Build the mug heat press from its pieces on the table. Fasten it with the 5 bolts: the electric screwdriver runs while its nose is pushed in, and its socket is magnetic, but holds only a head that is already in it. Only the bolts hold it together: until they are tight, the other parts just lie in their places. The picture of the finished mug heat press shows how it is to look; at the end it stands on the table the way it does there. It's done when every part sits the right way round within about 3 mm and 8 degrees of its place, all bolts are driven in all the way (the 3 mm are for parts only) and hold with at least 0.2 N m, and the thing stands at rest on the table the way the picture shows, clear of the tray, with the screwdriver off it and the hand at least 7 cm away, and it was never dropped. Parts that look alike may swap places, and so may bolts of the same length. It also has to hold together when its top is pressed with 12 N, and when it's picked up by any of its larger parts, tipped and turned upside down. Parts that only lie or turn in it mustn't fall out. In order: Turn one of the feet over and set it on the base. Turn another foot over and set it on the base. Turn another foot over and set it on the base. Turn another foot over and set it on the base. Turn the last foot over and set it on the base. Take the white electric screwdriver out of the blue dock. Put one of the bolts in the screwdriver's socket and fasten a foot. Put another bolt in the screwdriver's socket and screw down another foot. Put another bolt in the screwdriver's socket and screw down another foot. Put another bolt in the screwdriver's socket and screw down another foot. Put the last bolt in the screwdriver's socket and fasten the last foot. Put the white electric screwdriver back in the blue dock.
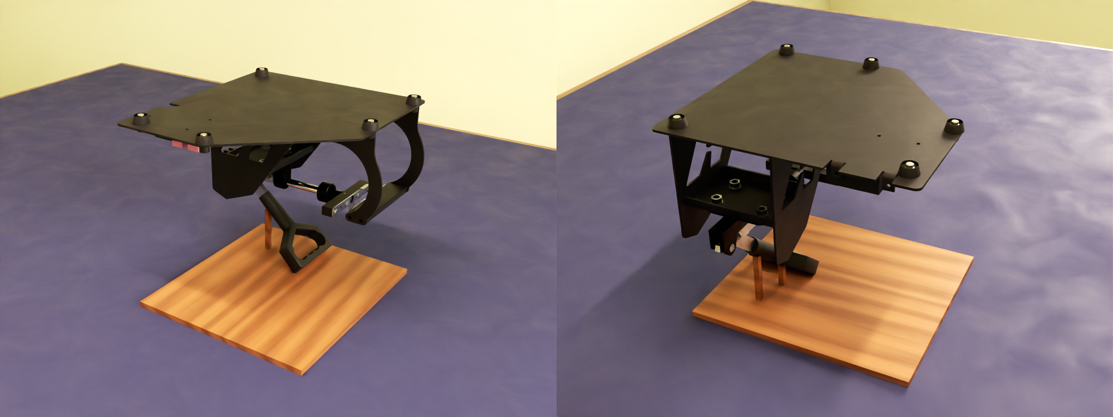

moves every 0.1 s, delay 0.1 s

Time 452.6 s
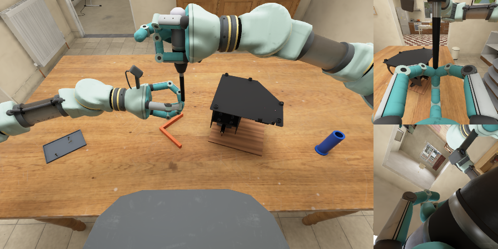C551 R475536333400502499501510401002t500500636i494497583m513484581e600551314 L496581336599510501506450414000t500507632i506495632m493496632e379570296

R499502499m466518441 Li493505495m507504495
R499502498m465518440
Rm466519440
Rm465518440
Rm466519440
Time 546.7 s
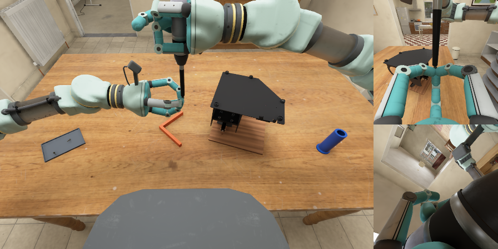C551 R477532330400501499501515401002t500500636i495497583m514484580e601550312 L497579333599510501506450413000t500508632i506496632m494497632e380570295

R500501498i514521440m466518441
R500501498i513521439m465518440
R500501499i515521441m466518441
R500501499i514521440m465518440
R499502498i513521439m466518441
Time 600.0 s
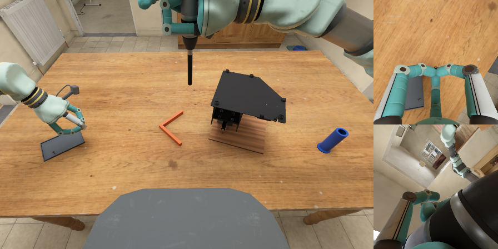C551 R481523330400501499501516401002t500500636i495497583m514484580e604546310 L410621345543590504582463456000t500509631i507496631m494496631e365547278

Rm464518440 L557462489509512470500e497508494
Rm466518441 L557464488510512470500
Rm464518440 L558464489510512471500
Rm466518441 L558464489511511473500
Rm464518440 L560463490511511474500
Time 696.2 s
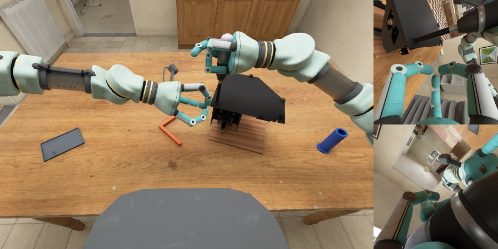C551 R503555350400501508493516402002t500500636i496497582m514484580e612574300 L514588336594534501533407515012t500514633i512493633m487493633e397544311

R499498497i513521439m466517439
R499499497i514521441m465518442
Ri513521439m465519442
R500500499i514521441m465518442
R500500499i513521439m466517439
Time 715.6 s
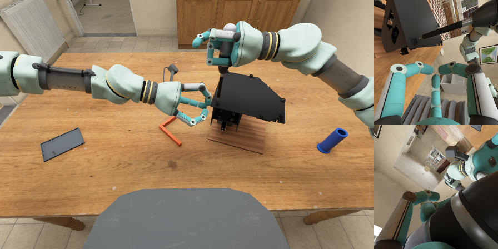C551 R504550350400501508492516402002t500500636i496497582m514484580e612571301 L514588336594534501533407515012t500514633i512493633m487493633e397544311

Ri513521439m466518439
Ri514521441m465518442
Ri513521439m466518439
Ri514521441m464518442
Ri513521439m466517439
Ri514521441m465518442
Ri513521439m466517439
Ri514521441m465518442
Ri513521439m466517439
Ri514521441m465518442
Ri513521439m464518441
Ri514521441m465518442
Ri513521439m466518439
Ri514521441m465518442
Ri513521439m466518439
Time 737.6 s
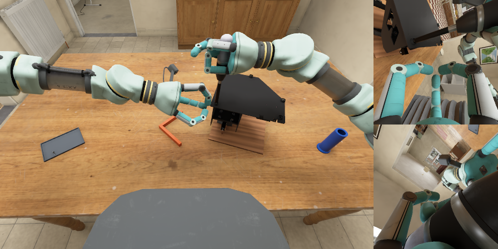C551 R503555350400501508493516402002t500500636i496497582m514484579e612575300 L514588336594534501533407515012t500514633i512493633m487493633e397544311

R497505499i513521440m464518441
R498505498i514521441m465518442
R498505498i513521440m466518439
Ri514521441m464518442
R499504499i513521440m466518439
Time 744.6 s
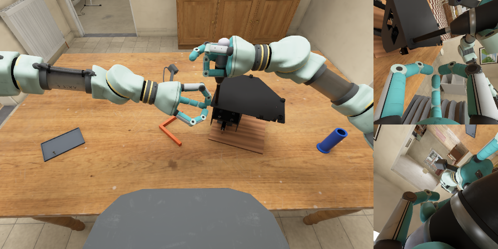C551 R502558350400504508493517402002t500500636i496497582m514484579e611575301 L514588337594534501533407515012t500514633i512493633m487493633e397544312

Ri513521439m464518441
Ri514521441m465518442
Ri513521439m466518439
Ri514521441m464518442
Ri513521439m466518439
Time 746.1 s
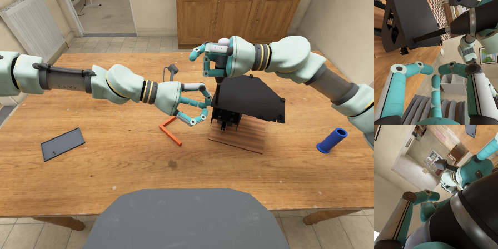C551 R502558350400504508493517402002t500500636i496497582m514484580e611575301 L514588337594534501533407515012t500514633i512493633m487493633e397544312

Ri514521441m465518442
Ri513521439m466518439
Ri514521441m464518442
Ri513521439m466518439
Ri514521441m465518442
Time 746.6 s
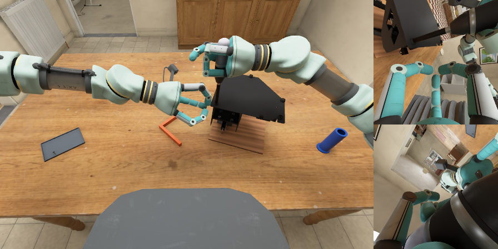C551 R502558350400504508493517402002t500500636i496497582m514484579e611575301 L514588337594534501533407515012t500514633i512493633m487493633e397544312

Ri513521439m465519442
Ri514521441m465518442
Ri513521439m466518439
Ri514521441m463518441
Ri513521439m466518439
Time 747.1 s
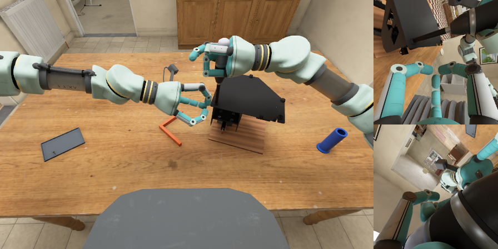C551 R502558350400504508493517402002t500500636i496497582m514484580e611575301 L514588337594534501533407515012t500514633i512493633m487493633e397544312

Ri514521441m465518442
Ri513521439m465519441
Ri514521441m465518442
Ri513521439m464518441
Ri514521441m465518442
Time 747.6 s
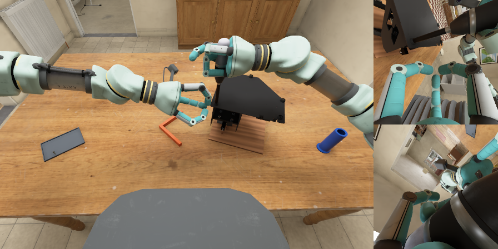C551 R502558350400504508493517402002t500500636i496497582m514484579e611575301 L514588337594534501533407515012t500514633i512493633m487493633e397544312

Ri513521439m466518439
Ri514521441m464518442
Ri513521439m466518439
Ri514521441m465518442
Ri513521439m465519442
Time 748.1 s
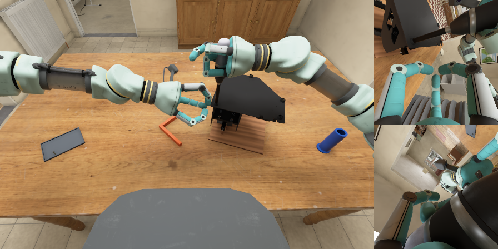C551 R502558350400504508493517402002t500500636i496497582m514484580e611575301 L514588337594534501533407515012t500514633i512493633m487493633e397544312

Ri514521441m465518442
Ri513521439m466518439
Ri514521441m463518441
Ri513521439m466518439
Ri514521441m465518442
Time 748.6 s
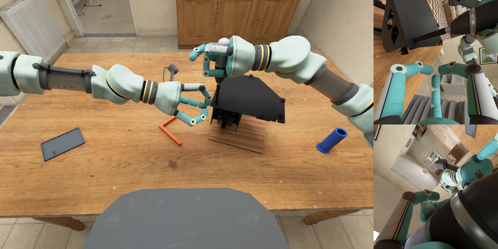C551 R502558350400504508493517402002t500500636i496497582m514484579e611575301 L514588337594534501533407515012t500514633i512493633m487493633e397544312

Ri513521439m465519441
Ri514521441m465518442
Ri513521439m464518441
Ri514521441m465518442
Ri513521439m466518439
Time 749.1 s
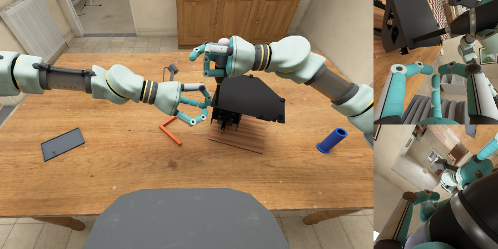C551 R502558350400504508493517402002t500500636i496497582m514484580e611575301 L514588337594534501533407515012t500514633i512493633m487493633e397544312

Ri514521441m464518442
Ri513521439m466518439
Ri514521441m465518442
Ri513521439m465519442
Ri514521441m465518442
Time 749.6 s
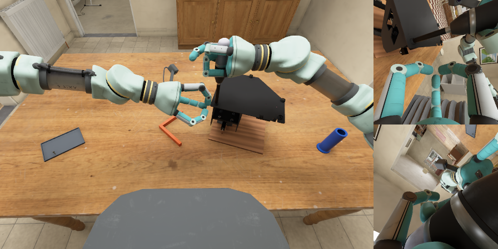C551 R502558350400504508493517402002t500500636i496497582m514484579e611575301 L514588337594534501533407515012t500514633i512493633m487493633e397544312

Ri513521439m466518439
Ri514521441m463518441
Ri513521439m466518439
Ri514521441m465518442
Ri513521439m465519441
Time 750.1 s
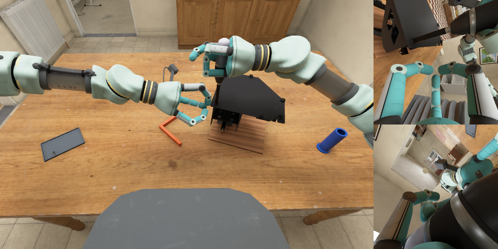C551 R502558350400504508493517402002t500500636i496497582m514484580e611575301 L514588337594534501533407515012t500514633i512493633m487493633e397544312

Ri514521441m465518442
Ri513521439m464518441
Ri514521441m465518442
Ri513521439m466518439
Ri514521441m464518442
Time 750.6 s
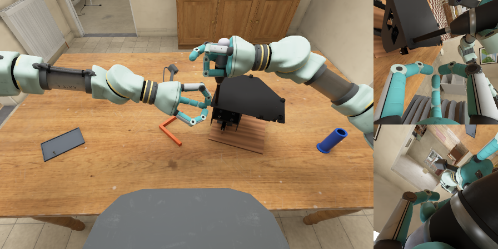C551 R502558350400504508493517402002t500500636i496497582m514484579e611575301 L514588337594534501533407515012t500514633i512493633m487493633e397544312

Ri513521439m466518439
Ri514521441m465518442
Ri513521439m465519442
Ri514521441m465518442
Ri513521439m466518439
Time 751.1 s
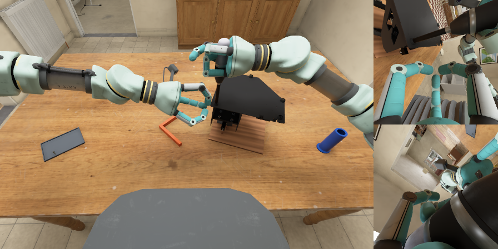C551 R502558350400504508493517402002t500500636i496497582m514484580e611575301 L514588337594534501533407515012t500514633i512493633m487493633e397544312

Ri514521441m463518441
Ri513521439m466518439
Ri514521441m465518442
Ri513521439m465519441
Ri514521441m465518442
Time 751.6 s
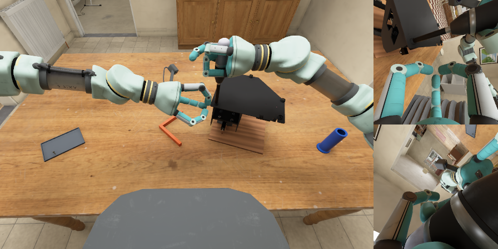C551 R502558350400504508493517402002t500500636i496497582m514484579e611575301 L514588337594534501533407515012t500514633i512493633m487493633e397544312

Ri513521439m464518441
Ri514521441m465518442
Ri513521439m466518439
Ri514521441m464518442
Ri513521439m466518439
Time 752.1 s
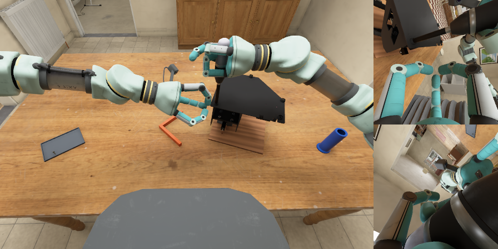C551 R502558350400504508493517402002t500500636i496497582m514484580e611575301 L514588337594534501533407515012t500514633i512493633m487493633e397544312

Ri514521441m465518442
Ri513521439m465519442
Ri514521441m465518442
Ri513521439m466518439
Ri514521441m463518441
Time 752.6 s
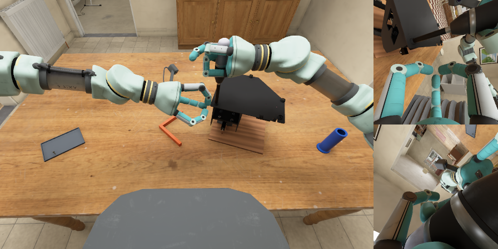C551 R502558350400504508493517402002t500500636i496497582m514484579e611575301 L514588337594534501533407515012t500514633i512493633m487493633e397544312

Ri513521439m466518439
Ri514521441m465518442
Ri513521439m465519441
Ri514521441m465518442
Ri513521439m464518441
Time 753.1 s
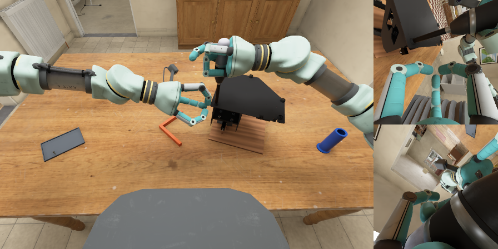C551 R502558350400504508493517402002t500500636i496497582m514484580e611575301 L514588337594534501533407515012t500514633i512493633m487493633e397544312

Ri514521441m465518442
Ri513521439m466518439
Ri514521441m464518442
Ri513521439m466518439
Ri514521441m465518442
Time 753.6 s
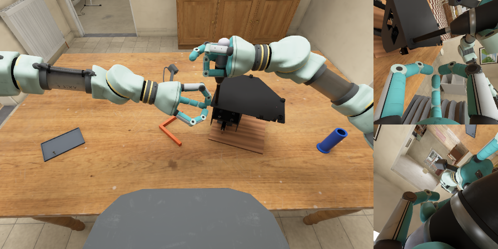C551 R502558350400504508493517402002t500500636i496497582m514484579e611575301 L514588337594534501533407515012t500514633i512493633m487493633e397544312

Ri513521439m465519442
Ri514521441m465518442
Ri513521439m466518439
Ri514521441m463518441
Ri513521439m466518439
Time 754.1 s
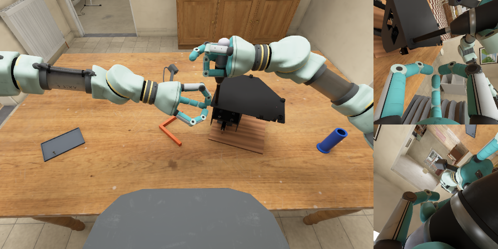C551 R502558350400504508493517402002t500500636i496497582m514484580e611575301 L514588337594534501533407515012t500514633i512493633m487493633e397544312

Ri514521441m465518442
Ri513521439m465519441
Ri514521441m465518442
Ri513521439m464518441
Ri514521441m465518442 L498499499
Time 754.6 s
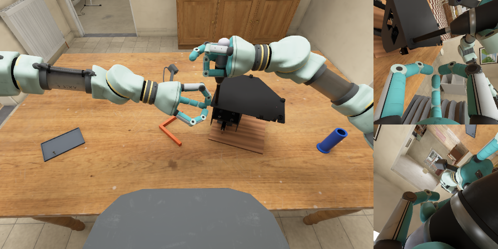C551 R502558350400504508493517402002t500500636i496497582m514484579e611575301 L514588337594534501533407515012t500514633i512493633m487493633e397544312

R500502499i513521439m466518439 L496498499
R499500499i514521441m464518442 L491497499
R499497498i513521439m466518439 L486497500
R499494498i514521441m465518442 L477498499498499502500
R499491498i513521439m465519442 L468501499496499504500
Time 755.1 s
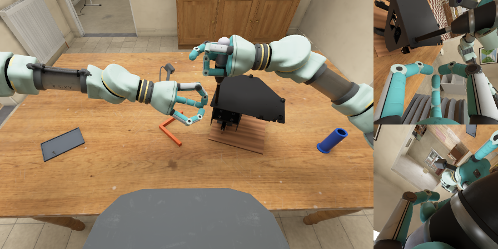C551 R502557350400503508493517402002t500500636i496497582m514484579e611574301 L511587337594534501533407515012t500514633i512493633m487493633e395544310

R497487497i514521441m465518442 L456506498493497506500
R495481494i513521439m466518439 L447511498491496508500
R490473487500499501500i513521441m463518441 L439514497488494511500
R485469482i512521440m466518439 L435516497485493514500
R479463478500498500500i514521441m465518442 L435519497483491516500
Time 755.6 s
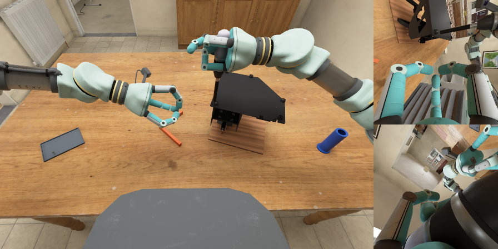C551 R500551348400501507493516402002t500500636i496497582m514484579e611572301 L491592336590544501542413527012t500514633i512493633m487493633e385538301

R474460475500497500500i512521440m465519441 L436521498482490518500e488473480
R469457470500496500500i514521441m465518442 L435523499482488519500e488480481
R466456465500495499500i512521440m466518439 L434524501481486520500e489486482
R467458465501496499500i514521441m463518441 L432523500481484521500e488489482
R471462467501496499500i512521440m466518439 L431522499482483522500e489492483
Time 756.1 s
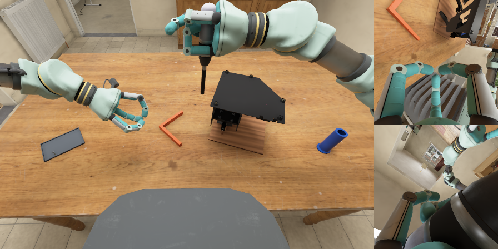C551 R488535337400501502498516401002t500500636i496497582m514484579e608560307 L464602336576564501554436555012t500514633i512493633m487493633e378528292

R478470474i514521441m465518442 L431522499483481523500e489495484
R486479481i512521440m465519441 L432524499484480523500e490500487
R493487489i514521441m465518442 L432526499485479523500e491504489
Ri512521440m466518439 L432526499486478523500e491508490
Ri514521441m463518441 L432526499488478523500e491511491
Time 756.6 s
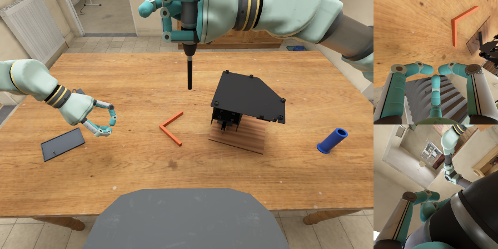C551 R481526329400501500501516401002t500500636i496497582m514484579e604548310 L436613336553585501550468581012t500514633i512493633m487493633e373527284

Ri512521440m466518439 L433525499489477522500e490515492
Ri514521441m465518442 L434524500491477521500e490518493
Ri512521440m465519441 L434523500492478521500e490521493
Ri514521441m465518442 L434524498494479520500e490525492
Ri512521440m466518439 L434524497496480519500e489527490
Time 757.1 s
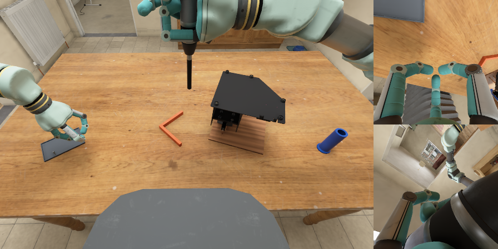C551 R481525329400501500500516401002t500500636i496497582m514484579e604547310 L407624337526597500527493596012t500514633i512493633m487493633e368533279

Ri514521441m463518441 L435525496497481517500e489529489
Ri512521440m466518439 L437526497498483515500e491530491
Ri514521441m465518442 L441528497499486513500e493532493
Ri512521440m465519441 L447529498499489510500
Ri514521441m465518442 L463526498500493507500
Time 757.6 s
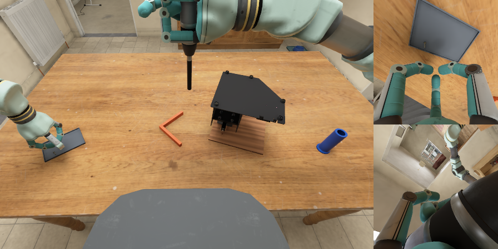C551 R481526329400501500500516401002t500500636i496497582m514484579e604547310 L381636336505600500503500600012t500514633i512493633m487493633e363545274

Ri512521440m466518439 L480521498
Ri514521441m463518441 L493513498
Ri512521440m466518439
Ri514521441m465518442
Ri512521440m465519441
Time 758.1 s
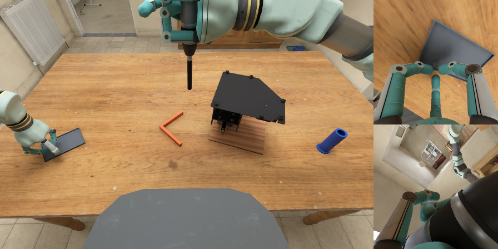C551 R481526329400501500500516401002t500500636i496497582m514484579e604547310 L373643336500600500499500600012t500514633i512493633m487493633e363550274

Ri514521441m465518442
Ri512521440m466518439
Ri514521441m463518441
Ri512521440m466518439
Ri514521441m465518442
Ri512521440m465519441
Ri514521441m465518442
Ri512521440m466518439
Ri514521441m463518441
Ri512521440m466518439
Ri514521441m465518442
Ri512521440m465519441
Ri514521441m465518442
Ri512521440m466518439
Ri514521441m463518441
Ri512521440m466518439
Ri514521441m465518442
Ri512521440m465519441
Ri514521441m465518442
Ri512521440m466518439
Ri514521441m463518441
Ri512521440m466518439
Ri514521441m465518442
Ri512521440m465519441
Ri514521441m465518442 L501499500t500495500i495503500m505502500
Ri512521440m466518439 L499500500
Ri514521441m463518441 L498502500t500495500m505502500
Ri512521440m466518439 L497503500t500495500i495503500m505503500
Ri514521441m465518442 L498504499t500495500i495503500m504503500
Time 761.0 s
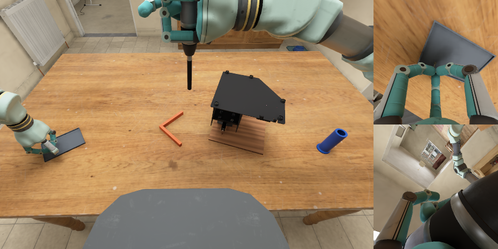C551 R481526329400501500501516401002t500500636i496497582m514484579e604547310 L372644336500600500499500600002t500509633i508496633m492495633e363551274

Ri512521440m465519441 L498505500t500499499i498501498m502501499
Ri514521441m465518442 L498505500t500496497i494504495m506504496
Ri512521440m466518439 L497504500t500493495i491505493m509505493
Ri514521441m463518441 L498503499i490506493m509506493
Ri512521440m466518439 L499503499t500493496i490505493
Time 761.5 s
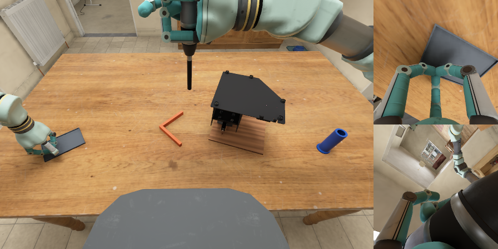C551 R481526329400501500501516401002t500500636i496497582m514484579e604547310 L371646336500600500499500600000t500507633i506497633m494496633e363552275

Ri514521441m465518442 L500503499
Ri512521440m465519441 L500503499
Ri514521441m465518442 L500502499
Ri512521440m466518439 L500501499
Ri514521441m463518441 L500501499
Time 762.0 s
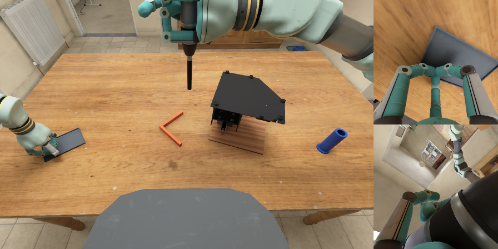C551 R481526329400501500501516401002t500500636i496497582m514484579e604547310 L371648336500600500499500600000t500506633i506496633m494496633e364553275

Ri512521440m466518439 L501498499
Ri514521441m465518442 Lm508505494
Ri512521440m465519441
Ri514521441m465518442
Ri512521440m466518439
Ri514521441m463518441
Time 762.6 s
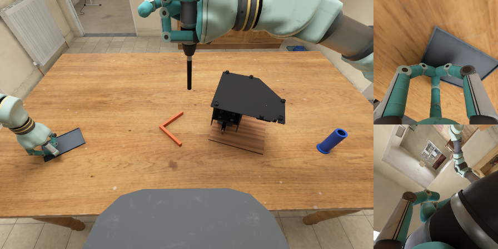C551 R481526329400501500501516401002t500500636i496497582m514484579e604547310 L371648337500600500499500600000t500506633i506496633m494496633e364553275

Ri512521440m466518439
Ri514521441m465518442
Ri512521440m465519441
Ri514521441m465518442
Ri512521440m466518439
Ri514521441m463518441 L500498499
Ri512521440m466518439
Ri514521441m465518442 L500498500
Ri512521440m465519441 L501499502
Ri514521441m465518442 L502499504
Ri512521440m466518439 L503499507
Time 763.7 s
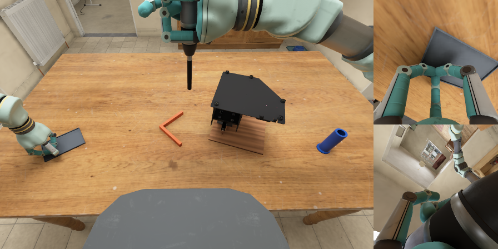C551 R481526329400501500501516401002t500500636i496497582m514484579e604547310 L370648337500600500499500600000t500506633i506496633m494496633e364553276

Ri514521441m463518441 L503499508
Ri512521440m466518439 L503499510
Ri514521441m465518442 L503499511t500495497i492505494m507505495
Ri512521440m465519441 L503499511t500494496m508505494
Ri514521441m465518442 L503498510i491505493
